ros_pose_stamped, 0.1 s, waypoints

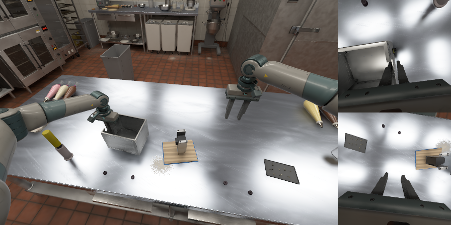R 679 -217 249, 0 -1 -100, 1 100 -1, 47. L 638 438 47, -1 -1 -100, 11 99 -1, 16. Camera 138 14 752, 71 11 -69, 15 -99 0
right_pose: {position: {x: 0.6793, y: -0.2166, z: 0.2486}, orientation: {x: -0.003, y: -1.000, z: 0.003, w: 0.002}}
right_gripper: {position: 0.0468}
left_pose: {position: {x: 0.6379, y: 0.4377, z: 0.0471}, orientation: {x: -0.054, y: -0.999, z: 0.004, w: 0.003}}
left_gripper: {position: 0.0161}

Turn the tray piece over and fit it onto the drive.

right_pose: {position: {x: 0.6792, y: -0.2160, z: 0.2483}, orientation: {x: -0.003, y: -1.000, z: 0.003, w: 0.002}}
left_pose: {position: {x: 0.6380, y: 0.4379, z: 0.0473}, orientation: {x: -0.054, y: -0.999, z: 0.002, w: -0.003}}
